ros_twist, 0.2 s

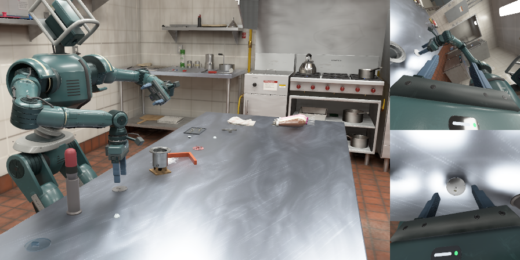R 422 -218 57, 4 -2 -100, 25 -97 2, 76. L 381 125 301, 0 -100 1, -64 0 77, 74. Base. Camera 1100 -1391 553, -31 92 -24, 95 32 1

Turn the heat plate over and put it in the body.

right_twist: {linear: {x: -0.009, y: -0.010, z: -0.082}, angular: {x: 0.00, y: 0.00, z: 0.00}}
right_gripper: {position: 0.074}
left_twist: {linear: {x: 0.000, y: 0.000, z: 0.000}, angular: {x: 0.00, y: 0.00, z: 0.00}}
left_gripper: {position: 0.074}
cmd_vel: {linear: {x: 0.000, y: 0.000}, angular: {z: 0.00}}
